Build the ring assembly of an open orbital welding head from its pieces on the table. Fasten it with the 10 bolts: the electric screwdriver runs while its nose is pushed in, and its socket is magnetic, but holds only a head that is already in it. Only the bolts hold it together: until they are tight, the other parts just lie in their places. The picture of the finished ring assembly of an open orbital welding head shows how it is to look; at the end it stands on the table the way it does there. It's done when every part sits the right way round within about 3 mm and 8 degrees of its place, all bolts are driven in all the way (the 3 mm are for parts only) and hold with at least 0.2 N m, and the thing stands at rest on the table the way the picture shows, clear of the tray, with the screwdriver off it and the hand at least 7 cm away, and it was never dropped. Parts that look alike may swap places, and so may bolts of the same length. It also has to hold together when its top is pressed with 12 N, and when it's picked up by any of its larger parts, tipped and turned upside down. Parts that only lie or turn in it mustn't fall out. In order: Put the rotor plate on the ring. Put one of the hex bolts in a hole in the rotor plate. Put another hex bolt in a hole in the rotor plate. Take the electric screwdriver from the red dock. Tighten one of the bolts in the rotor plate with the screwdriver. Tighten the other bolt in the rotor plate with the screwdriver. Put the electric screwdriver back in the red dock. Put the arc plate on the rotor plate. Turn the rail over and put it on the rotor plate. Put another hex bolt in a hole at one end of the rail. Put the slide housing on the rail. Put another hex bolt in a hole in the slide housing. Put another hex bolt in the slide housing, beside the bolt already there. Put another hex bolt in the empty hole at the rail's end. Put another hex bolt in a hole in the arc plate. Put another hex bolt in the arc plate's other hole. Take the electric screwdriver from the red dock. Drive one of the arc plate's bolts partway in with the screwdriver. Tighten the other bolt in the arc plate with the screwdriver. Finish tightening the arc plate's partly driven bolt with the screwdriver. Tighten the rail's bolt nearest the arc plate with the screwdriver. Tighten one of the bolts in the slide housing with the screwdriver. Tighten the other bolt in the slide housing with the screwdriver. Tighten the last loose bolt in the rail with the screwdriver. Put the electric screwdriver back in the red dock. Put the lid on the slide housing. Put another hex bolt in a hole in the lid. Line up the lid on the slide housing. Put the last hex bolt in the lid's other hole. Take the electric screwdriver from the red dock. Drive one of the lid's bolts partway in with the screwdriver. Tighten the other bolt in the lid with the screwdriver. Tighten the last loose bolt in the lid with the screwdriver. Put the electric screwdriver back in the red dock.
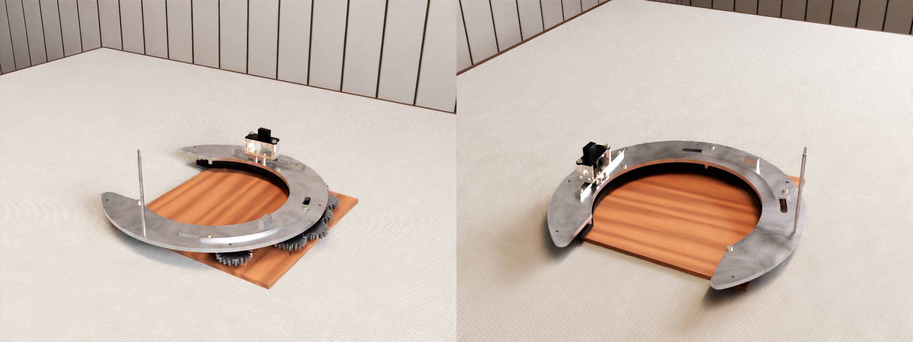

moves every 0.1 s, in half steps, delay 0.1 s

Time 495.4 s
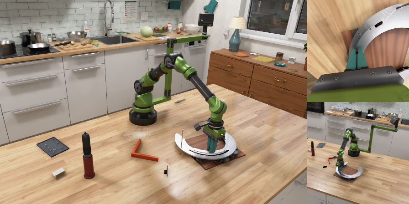C525 R571671491500600500453500588007e525579544

hold
R500502500
hold
R500500500
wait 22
R500502500
R502504500
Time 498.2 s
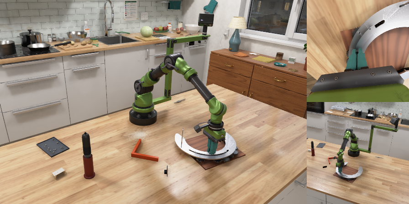C525 R571673491500600500453500588007e525580543

R502508500502500500500
R502508500504500500500
R502506500
R502504500502500498500
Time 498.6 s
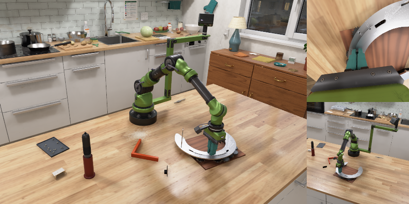C525 R572674491500600502453499588007e526581542

R500504502
hold
R500504500
hold
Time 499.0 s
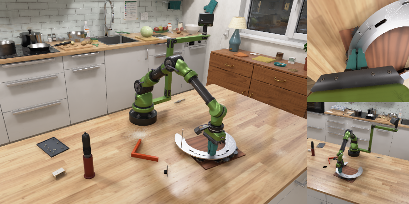C525 R572675491501600502453498588007e526581542

hold
hold
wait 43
R498502500498500500500
R498502500496500502500
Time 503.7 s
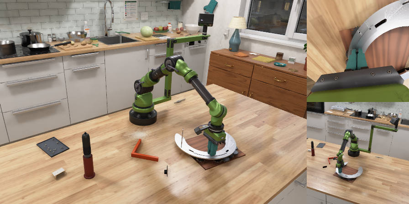C525 R572675491501600502453498588007e526581542

hold
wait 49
R500502500500500500514
R500502500500500500509
hold
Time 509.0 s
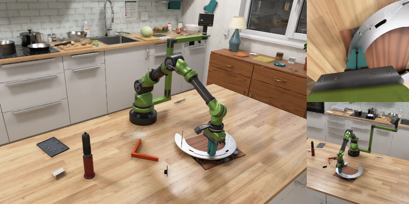C525 R572675491500600500453500588007e526581542

hold
hold
hold
hold
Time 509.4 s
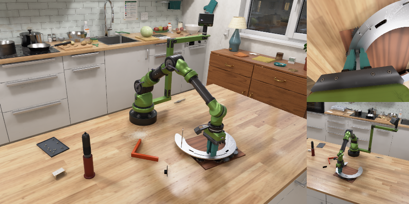C525 R572675491500600501453500588016e526581542

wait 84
R500494500
R500480502
R499468514498504502500
R495464540495510508500
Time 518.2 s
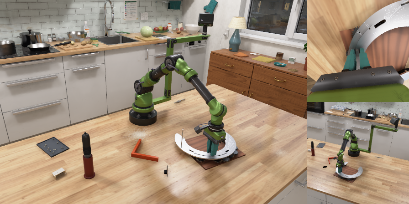C525 R572673492500600501453500588016e525580543

R493470566495516514526
R492482584493520515500
R491494594493522517500
R495498596494522520500
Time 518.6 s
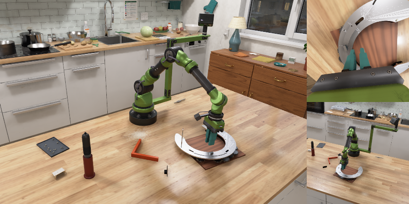C525 R571667505492600496463500593016e526572554

R503498596496520520500
R508498599497520518500
R514498599497520516500
R521498596497520516500
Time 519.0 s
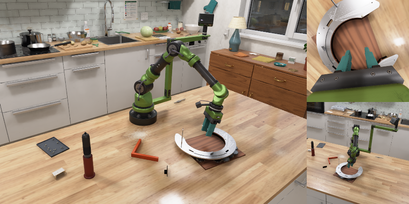C525 R571666526477597495478500598042e529569566

R523500596499518516500
R527502596499518516500
R529502595499518516500
R529500595501518516500
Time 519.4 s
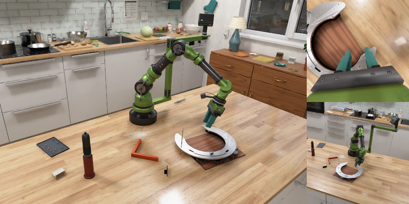C525 R576666548465594497493501600042e535570574

R527500594501518516500
R521502594501518516500
R515504595503520516500
R512504599503520516500
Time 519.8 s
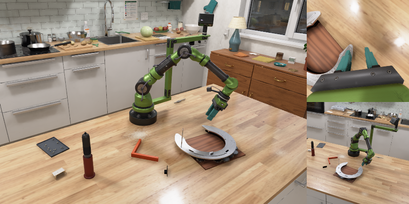C525 R582666569454589502507501600042e543576580

R506502599503520516500
R500500598503522516500
R494500598505522518500
R486498597507522519500
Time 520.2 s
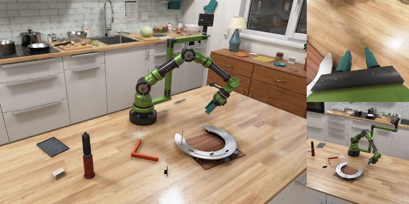C525 R584667591444582512523502597042e548581586

R480498597507524519500
R478498597507524519500e507510511
R472502596509524519500
R465508592511524517500e504504498
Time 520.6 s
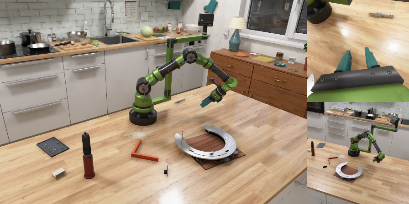C525 R580666613436572526539502592042e551584591

R457510587511524517500
R454510581511524519500
R448512574511524517500
R441518566513522515500e497496490
